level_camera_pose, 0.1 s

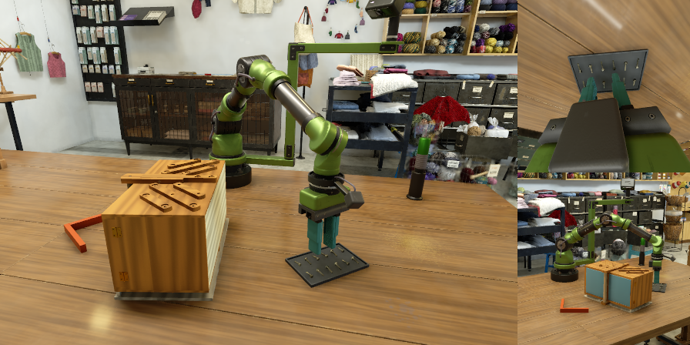R 135 351 566, 2 100 -3, 84 0 54, 31. Camera 400, 0 33 95, 100 -1 0
R534588392502600497584500554031

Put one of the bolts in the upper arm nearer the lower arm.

R534589391502600497584500554031
